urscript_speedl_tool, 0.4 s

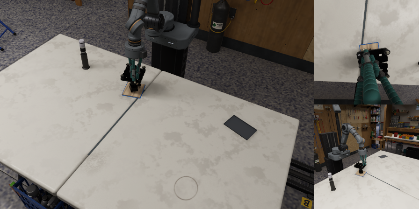R -86 956 1161, -2 99 -12, -92 -6 -38, 19. Base. Camera 1098, 3 71 71, 100 -4 0

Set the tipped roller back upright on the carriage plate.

speedl(in_tool([-0.008, -0.002, -0.005, 0.00, 0.00, 0.00]), a=5)
rq_move(254)
set_base([0.000, 0.000, 0.000])
